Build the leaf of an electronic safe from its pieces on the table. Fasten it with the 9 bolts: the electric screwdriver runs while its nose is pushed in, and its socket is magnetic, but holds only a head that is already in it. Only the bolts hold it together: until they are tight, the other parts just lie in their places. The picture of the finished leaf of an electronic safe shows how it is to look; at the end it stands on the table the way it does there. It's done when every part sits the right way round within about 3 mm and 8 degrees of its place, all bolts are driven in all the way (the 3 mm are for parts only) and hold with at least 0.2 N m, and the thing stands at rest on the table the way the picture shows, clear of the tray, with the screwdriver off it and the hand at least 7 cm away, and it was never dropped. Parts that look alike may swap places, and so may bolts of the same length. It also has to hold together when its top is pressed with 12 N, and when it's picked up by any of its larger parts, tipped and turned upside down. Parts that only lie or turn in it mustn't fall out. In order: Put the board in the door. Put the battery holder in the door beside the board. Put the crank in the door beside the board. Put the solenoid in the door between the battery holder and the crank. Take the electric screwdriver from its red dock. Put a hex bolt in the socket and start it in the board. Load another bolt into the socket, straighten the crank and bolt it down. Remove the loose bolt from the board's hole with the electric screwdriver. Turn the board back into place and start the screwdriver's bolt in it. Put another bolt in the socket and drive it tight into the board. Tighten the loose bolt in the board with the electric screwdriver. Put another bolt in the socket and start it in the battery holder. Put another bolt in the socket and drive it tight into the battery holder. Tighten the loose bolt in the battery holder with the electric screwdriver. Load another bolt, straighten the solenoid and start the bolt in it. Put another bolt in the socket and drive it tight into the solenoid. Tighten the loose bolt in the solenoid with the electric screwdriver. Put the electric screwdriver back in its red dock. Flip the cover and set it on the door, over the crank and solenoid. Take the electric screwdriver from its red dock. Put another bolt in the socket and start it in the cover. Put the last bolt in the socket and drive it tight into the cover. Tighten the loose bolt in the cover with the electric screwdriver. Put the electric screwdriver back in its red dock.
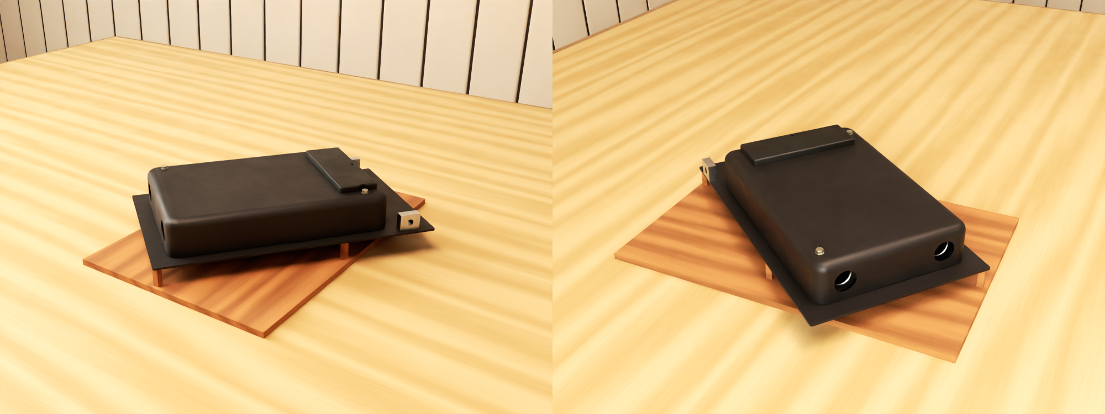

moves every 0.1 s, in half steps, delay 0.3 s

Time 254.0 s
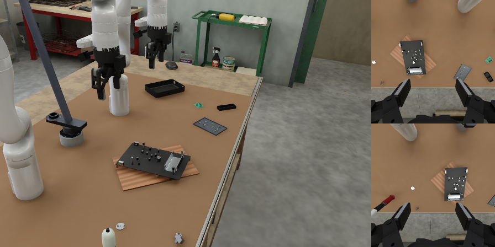C531 R447614476500600500531500595085e370534461 L478615548501600500532500595085e434534614

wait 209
L502502502500498500476
L505506509500490500500
L510514519500478500500
L516524532500462500500
L522532543500448500500
L527540554500438500500
L530544561500432500500
L532546563500428500500
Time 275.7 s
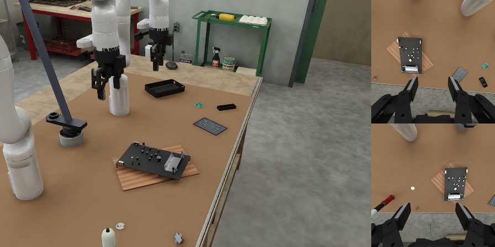C531 R447614476500600500531500595085e370534461 L480618552500600500516500599062e433534615

L532546563498428500500
L532548563500428500500
L532546563500428498500
L534546563500428498500
L534546565500428500500
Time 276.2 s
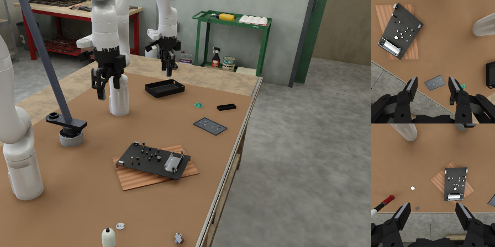C531 R447614476500600500531500595085e370534461 L488630567500600500456500590061e429534617

L532546563500428500500
L532546563500428498500
L532544561500430498500
L532546563500430500500
L532546561500428500500
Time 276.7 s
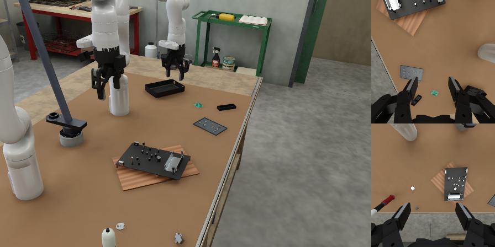C531 R447614476500600500531500595085e370534460 L496642584499600500410499544061e431534617

L530546561500428498500
L532546561500428498500
L532546563500428498500
L532546563500428500500
L532546561500430500500
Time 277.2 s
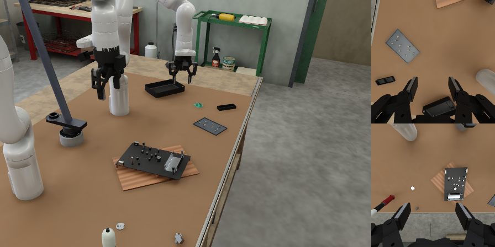C531 R447614476500600500531500595085e370534460 L505654601500600500402500479061e439535616

L532548563500430498500
L530548562502428498500
L530548562500428500500
L532546563500430498500
L534546563500428498500
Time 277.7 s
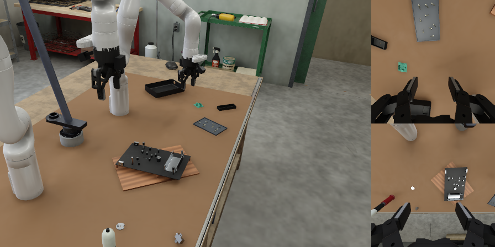C531 R447614476500600500531500595085e370534460 L513667617500600499435499424061e452538615

L533546559500428500500
L532546561500428500500
L532546561502430498500
L531548559502434498500
L528548550500442498500
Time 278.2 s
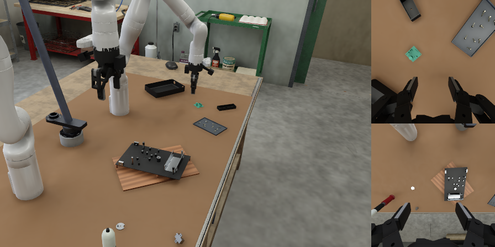C531 R447614476500600500531500595085e370534460 L521679633499600499496499400061e469544615

L521548541500454500500e556538505
L515546526500470500500
L506544513500486500500
L503536504500496498500
L500526498
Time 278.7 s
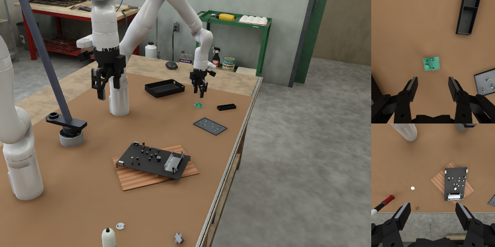C531 R447614476500600500531500595085e370534460 L528692647500600499550499413061e486553617

L500514500
hold
hold
hold
hold
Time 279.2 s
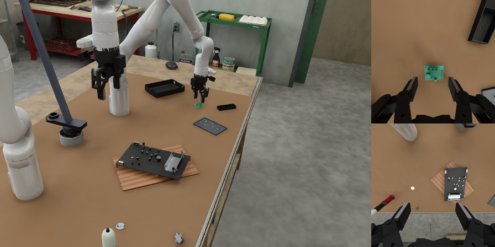C531 R447614476500600500531500595085e370534461 L529700649500600499555499417061e492558619

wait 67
L500500500500498500492
L500504500
L502510498
L501518496502500498500
L503522496
L501522496502500498500
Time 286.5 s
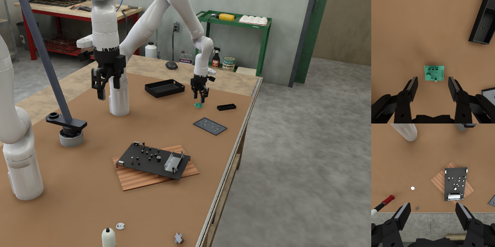C531 R447614476500600500531500595085e370534461 L529700649501600499556499417054e492558619

L500520500
L500514500
hold
hold
L500500500
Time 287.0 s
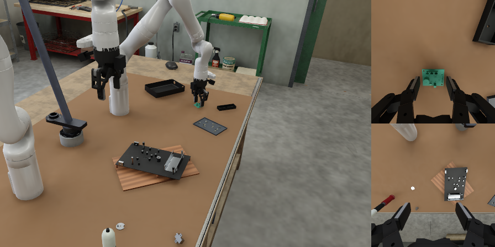C531 R447614476500600500531500595085e370534461 L529706648501600501556500417053e495561619

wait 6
L500502500
L500504500
L500506500
L500504500
L500504500
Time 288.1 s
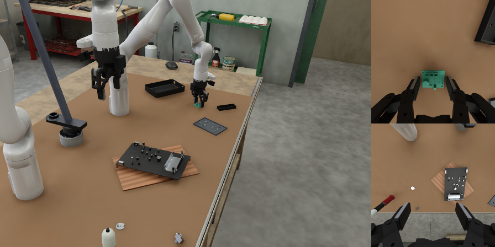C531 R447614476500600500531500595085e370534461 L529707648502600501556500417053e495561619

L500504500
L500506500
L500500500
hold
hold
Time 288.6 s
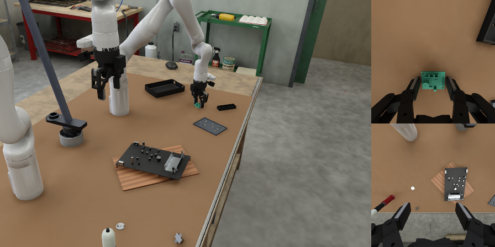C531 R447614476500600500531500595085e370534461 L529708649502600501556500417054e496562620

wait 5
L500500500500500500460
L500500500500500500460
L500500500500500500460
hold
L500504498502500500490
L500502498500500500490
L500502498500500500490
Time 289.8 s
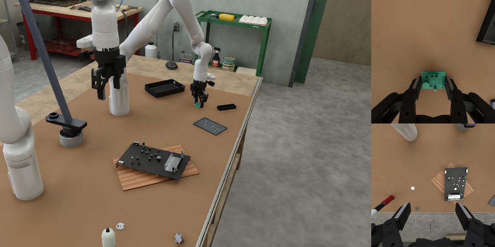C531 R447614476500600500531500595085e370534461 L529707649502600500556499417045e495561621

hold
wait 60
R505506495500504500500 L500498500
R510516487500510500500 L500492500
R518532474500522500500 L500474500
R527544465500530500500 L500458500
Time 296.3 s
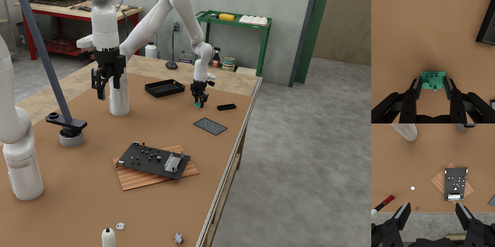C531 R447614476500600500531500595085e370534461 L529707649502600501556500417045e496561620

R534556456500538500500 L500442500
R539564451500544500500 L497434496500502500500
R541568447500548500500 L493432479500512500500
R543570447500548498500 L485442460500520502500
R543568447500548498500 L474462438500532502500
